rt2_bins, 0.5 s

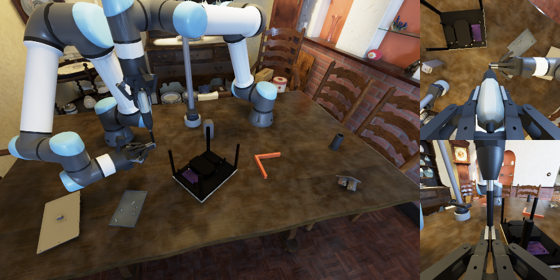R 352 -219 919, -50 86 -8, 86 50 0, 2. L 341 -199 1123, 0 -1 -100, 50 -86 1, 32. Camera 957 -89 1446, -74 15 -66, 20 98 0

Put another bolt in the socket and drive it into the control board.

0 128 128 128 128 128 128 205 128 128 128 128 128 128 188
